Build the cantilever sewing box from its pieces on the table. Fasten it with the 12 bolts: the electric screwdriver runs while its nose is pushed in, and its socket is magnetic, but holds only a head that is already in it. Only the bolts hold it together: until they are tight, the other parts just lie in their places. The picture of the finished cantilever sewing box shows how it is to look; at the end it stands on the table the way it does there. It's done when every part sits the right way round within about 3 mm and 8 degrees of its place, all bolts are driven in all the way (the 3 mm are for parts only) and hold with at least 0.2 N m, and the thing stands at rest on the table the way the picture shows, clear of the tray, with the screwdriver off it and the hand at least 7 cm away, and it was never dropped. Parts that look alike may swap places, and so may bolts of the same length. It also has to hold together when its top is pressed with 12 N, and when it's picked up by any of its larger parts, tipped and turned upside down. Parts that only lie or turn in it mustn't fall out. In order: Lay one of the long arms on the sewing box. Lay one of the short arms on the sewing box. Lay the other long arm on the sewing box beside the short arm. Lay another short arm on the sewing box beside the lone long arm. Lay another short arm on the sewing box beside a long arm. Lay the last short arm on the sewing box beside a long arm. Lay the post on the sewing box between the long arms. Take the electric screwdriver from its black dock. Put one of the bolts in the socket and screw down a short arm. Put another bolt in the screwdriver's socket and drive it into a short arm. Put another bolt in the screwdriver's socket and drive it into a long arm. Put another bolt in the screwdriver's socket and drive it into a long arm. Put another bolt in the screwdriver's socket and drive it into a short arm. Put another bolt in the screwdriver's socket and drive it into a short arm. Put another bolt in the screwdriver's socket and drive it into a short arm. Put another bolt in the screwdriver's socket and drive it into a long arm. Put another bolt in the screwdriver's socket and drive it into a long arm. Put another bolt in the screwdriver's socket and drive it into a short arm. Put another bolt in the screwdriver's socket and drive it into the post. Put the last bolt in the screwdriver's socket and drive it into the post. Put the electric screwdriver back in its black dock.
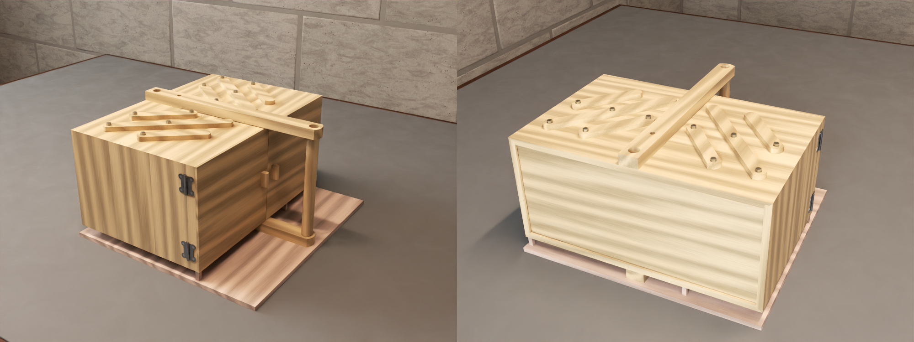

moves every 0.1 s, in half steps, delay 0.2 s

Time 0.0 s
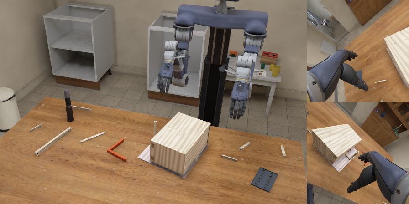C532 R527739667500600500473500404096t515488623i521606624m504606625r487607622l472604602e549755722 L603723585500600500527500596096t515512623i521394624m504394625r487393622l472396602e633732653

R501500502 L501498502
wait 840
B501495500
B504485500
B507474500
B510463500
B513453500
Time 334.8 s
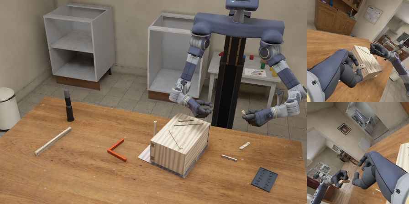C532 R583731600598499482482499402012t517528606i517566608m507544574r490540566l478539559e553760708 L621739599424536554558501582004t518467607i519442609m506455563r490457556l478459551e714741658

R518486494495506480500 L441454495522472545500
R514490496497506483500 L444458495518476543500
R511490498497506488500 L454466497514480536500
R509492499497504490500 L467476498512484528500
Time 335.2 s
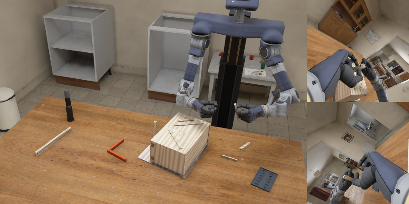C532 R588726598595479476475500403012t517528606i517566608m507544574r490540566l478539559e560762710 L605725596407493537537501593004t518467607i519442609m506455563r490457556l478459551e702753665

R505494501 L481484499507490519500
R503496501498500497500 L491490501503494510500
R501498502499500498500
L498498504501500502500
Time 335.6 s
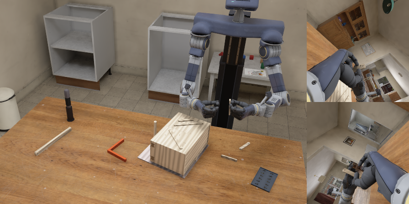C532 R589725597593473474473499404012t517528606i517566608m507544574r490540566l478539559e561763710 L599720595407474527528500596004t518467607i519442609m506455563r490457556l478459551e695757668

L499498503
hold
hold
hold
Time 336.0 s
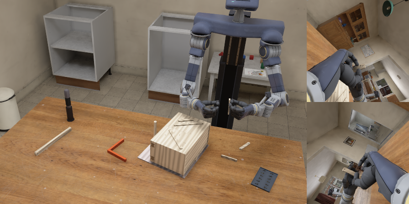C532 R589725597593473474473499404012t517528606i517566608m507544574r490540566l478539559e561763710 L598719595407472526527500596004t518467607i519442609m506455563r490457556l478459551e695757668

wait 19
R504498502
R509498499
R519498496499498498500
R531498494498498497500
R537498492498498497500
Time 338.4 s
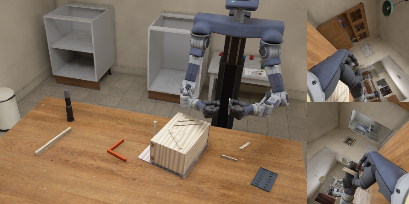C532 R591725597593472475473499404012t517528606i517566608m507544574r490540566l478539559e561763710 L598719595407472526527500596004t518467607i519442609m506455563r490457556l478459551e695757668

R534496494499498498500
R526496497
R521498497500498500500
R515500498
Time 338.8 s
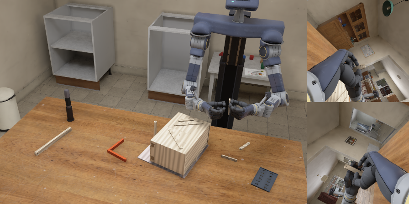C532 R598724595592470476475499403012t517528606i517566608m507544574r490540566l478539559e563763708 L598719595407472526527500596004t518467607i519442609m506455563r490457556l478459551e695757668

R511500498
R507498500
hold
hold
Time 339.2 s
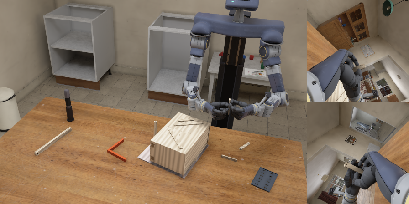C532 R601724594593470477475499403012t517528606i517566608m507544574r490540566l478539559e563762707 L598719595407472526527500596004t518467607i519442609m506455563r490457556l478459551e695757668

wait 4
Ri500499500
Rt500504500i500495500
hold
Rt500504500i500495500
Ri500495500
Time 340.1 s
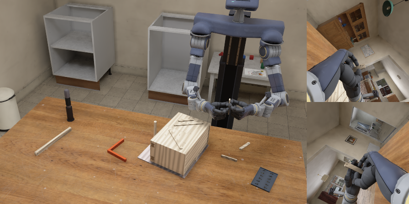C532 R601724594593471477475499403008t517531606i518562608m507544574r490540566l478539559e563762707 L598719595407472526527500596004t518467607i519442609m506455563r490457556l478459551e695757668

Rt500502500
Rt500502500i500500499 Lt501490495
Rt500500499i500497499
Rt500504497i501494497m500500497r500500498l501500498
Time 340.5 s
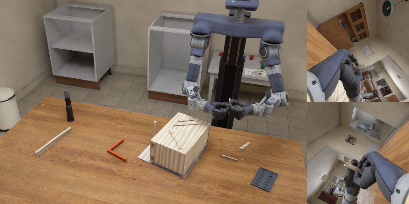C532 R601724594593471477475499403004t517533607i518559608m507544574r490540566l478539559e563762707 L598719595407472526527500596004t519467607i519442609m506455563r490457556l478459551e695757668

Rt501507495i502490495r500500497
Rt501509496m500500497r500500497l501500497
Rt501510495i502489494m500500497r500500497
Rm500500497r500500497l500500498
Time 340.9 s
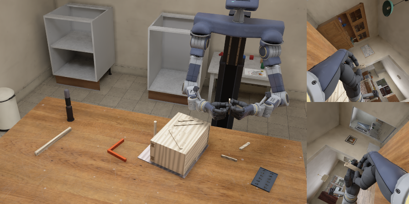C532 R601724594593471477475499403004t518533606i518559608m507544571r490540563l479539557e563762707 L598719595407472526527500596004t519467607i519442609m506455563r490457556l478459551e695757668

Rm500500497r500500497l500500498
Rm500500497r500500497l500500498
Rm500500497r500501497l500501498
Rm500500497l500501498
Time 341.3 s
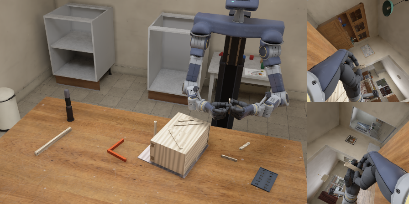C532 R601724594593471477475499403004t518533607i518559608m507544568r490540560l479539555e563762707 L598719595407472526527500596004t519467607i519442609m506455563r490457556l478459551e695757668

Rm500500497r500501498l500501498
Rr500501498 Lt500491495i501509494
Rm500501498l500501499 Lt500496498i500504498
Rr499501499 Lt500501500i501500500
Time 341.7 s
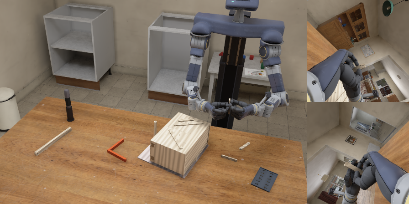C532 R601724594593471477475499403004t518533607i518559608m507544564r490541557l479541552e563762707 L598719595407472526527500596004t519467607i519442609m506455563r490457556l478459551e695757668

Rr499501499 Lt500502500i500498500
Rr500501499 Lt500504501i500497500
Lt500504500i500496500
Lt499504500i499494500m500501504r500501502l500501502
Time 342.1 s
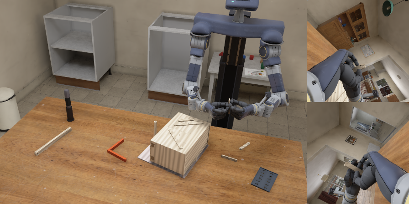C532 R601724594593470477475499403004t518533607i518559608m507545563r490542556l478542551e563762707 L598719595407472526527500596006t519469607i519441609m506455563r490457556l478459551e695757668

Lt499501499i499495499m500501506r500502506l501503503
Lm500500506r500501504l501502505
Lm500500506r501503504
Lm500501505r500502504
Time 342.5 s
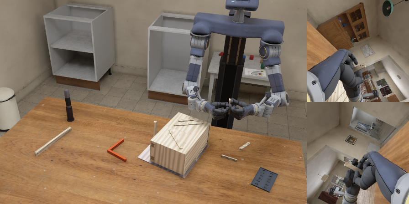C532 R601724594593471477475499403004t518533607i518559608m507545563r490543556l478542551e563762707 L598719595407472526527500596012t518472607i518434608m506456568r490459560l479461554e695757668

Lm500501504l500500502
Lr500500502
L501500502r500499502l500500502
Ri502489495 L505498501m500500501
L515498498l500500502e510496497
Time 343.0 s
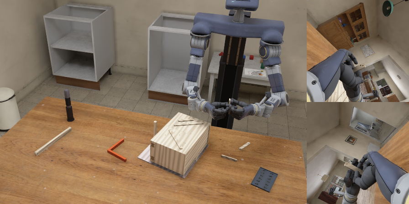C532 R601724594593471477475499403004t518533607i518559608m507545563r490543556l478542551e563762707 L598719595407472526527500596012t518472606i518434608m506457573r490461564l478461557e695757668

L529498495r500500501
L549498488
L563498484
L559500486
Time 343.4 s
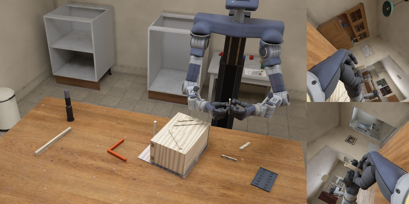C532 R601724594593471477475499403004t518533607i518558609m507545563r490543556l478542551e563762707 L602719594407473526527500596012t518472606i518434608m506457574r490460566l478461560e697757668

L545500490
L525498495
hold
L499498503
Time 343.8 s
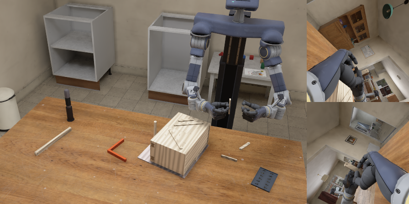C532 R601724594593471477475499403004t518533607i518558609m507545563r490543556l478542551e563762707 L614720590407472526527499596012t518472606i518434608m506457574r490460566l478461560e700757670

L499498503
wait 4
Ri502489493
hold
hold
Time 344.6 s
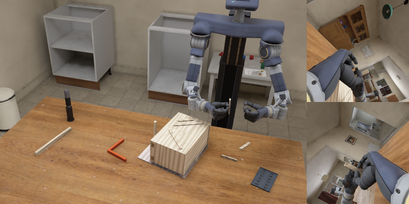C532 R601724594593471477475499403004t518533607i518558609m507545563r490543556l478542551e563762707 L615719590407472526527500596012t518472606i518434608m506457574r490460566l478461560e700756670

hold
hold
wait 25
R495500503501502502500
R489502502502506508500
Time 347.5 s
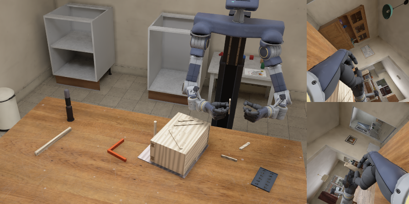C532 R601724594593471477475499403004t518533607i518558609m507545563r490543556l478542551e563762707 L615719590407472526527500596012t518472606i518434608m506457574r490460566l478461560e700756670

R479504500504510514500
R470506501508514521500
R459510501511520526500t500510494
R453514499511522531500
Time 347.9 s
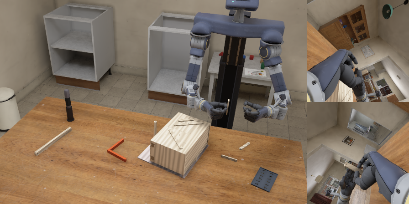C532 R597726593593481469468500405004t518533607i518558609m507545563r490543556l478542551e561763708 L615719590407472526527500596012t518472606i518434608m506457574r490460566l478461560e700756670

R452514498512522532500
R452514498515524533500
R454514497516524532500
R456514496517522529500
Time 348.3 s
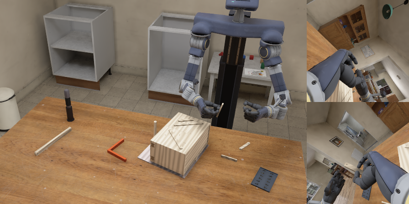C532 R587731592588507452452499412004t517533607i518558609m507545563r490543556l478542551e558763711 L615719590407472526527500596012t518472606i518434608m506457574r490460566l478461560e700756670

R456514496516522528500
R457514497518522527500
R459514496521522527500
R459516496521522527500e485488479
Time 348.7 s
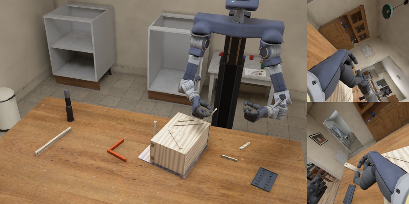C532 R576735590574532441438499421004t517533607i518558609m507545563r490543556l478542551e557762709 L615719590407472526527500596012t518472606i518434608m506457574r490460566l478461560e700756670

R458518495522522526500
R455520494525524527500
R457520493525524527500
R458520495526524524500
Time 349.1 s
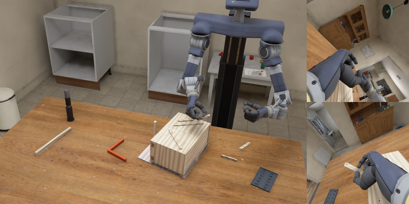C532 R567740588557553438427498431004t517533607i518558609m507545563r490543556l478542551e555760705 L615719590407472526527500596012t518472606i518434608m506457574r490460566l478461560e700756670

R458522495527524523500
R458524492530524524500
R460526491531522521500
R463528492530522520500
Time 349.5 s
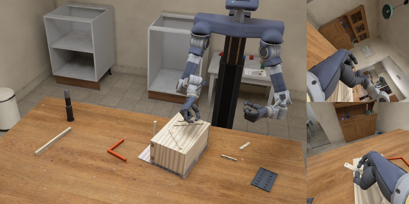C532 R556746587534575443416496445004t517533607i518558609m507545563r490543556l478542551e553755698 L615719590407472526527500596012t518472606i518434608m506457574r490460566l478461560e700756670

R465530492530524520500
R470532492531522517500
R475534493527518514500
R482534497520514511500
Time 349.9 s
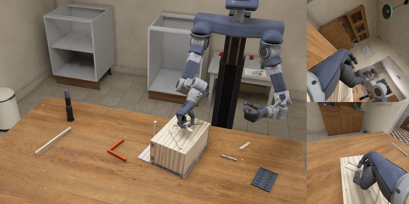C532 R546755585511591461408495461004t517533607i518558609m507545563r490543556l478542551e553746685 L615719590407472526527500596012t518472606i518434608m506457574r490460566l478461560e700756670

R488530500514510508500
R494522501509506504500
R498514504
R499510503
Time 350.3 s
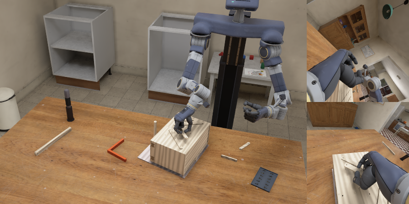C532 R543762584502596472406493468004t517533607i518558609m507545563r490543556l478542551e554743681 L615719590407472526527500596012t518472606i518434608m506457574r490460566l478461560e700756670

R501506502
R501504502
hold
R499502503
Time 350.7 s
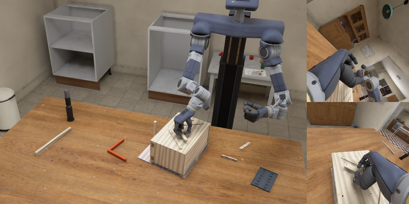C532 R543764584502596472405493468004t517533607i518558609m507545563r490543556l478542551e554744681 L615719590407472526527500596012t518472606i518434608m506457574r490460566l478461560e700756670

hold
hold
hold
hold
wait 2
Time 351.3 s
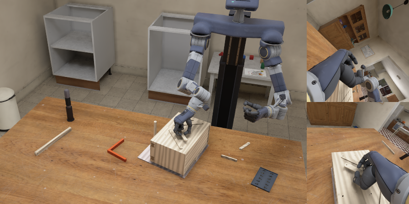C532 R543764584502596472405493468004t517533607i518558609m507545563r490543556l478542551e554744682 L615719590407472526527500596012t518472606i518434608m506457574r490460566l478461560e700756670

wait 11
Rt501510494
hold
hold
hold
hold
hold
hold
hold
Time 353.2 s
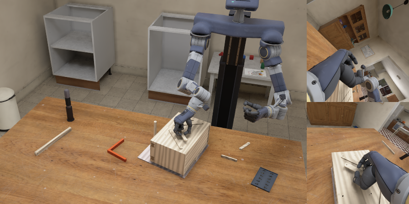C532 R543764584502596472405493468004t517533607i518558609m507545563r490543556l478542551e554744682 L615719590407472526527500596012t518472606i518434608m506457574r490460566l478461560e700756670

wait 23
R499502503
R499506503503500501500
R498510501505500501500
R498512501504500502500
R499510503
R501506502501500502500
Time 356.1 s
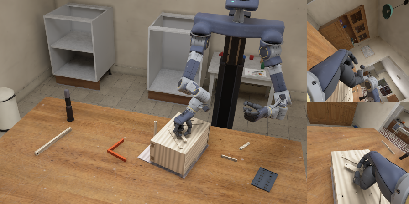C532 R543766584502597475406493468004t517533607i518558609m507545563r490543556l478542551e555743681 L615719590407472526527500596012t518472606i518434608m506457574r490460566l478461560e700756670

R501504502
R499502503
R499502503
R499502503
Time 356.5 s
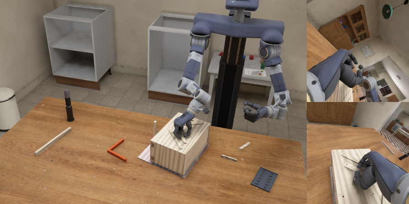C532 R543768584501597475406493468004t517533607i518558609m507545563r490543556l478542551e555744681 L615719590407472526527500596012t518472606i518434608m506457574r490460566l478461560e700756670

hold
R499502503
hold
hold
